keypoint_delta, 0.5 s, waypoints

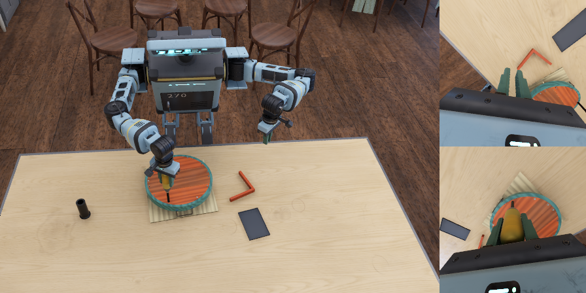R -186 1279 1045, 0 100 0, -91 0 41, 35. L 241 1240 1259, 0 100 0, -64 0 -77, 13. Base. Camera 1495, 2 71 70, 100 -3 0

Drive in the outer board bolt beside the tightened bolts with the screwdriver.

R500509500487500506514500494 L500500499
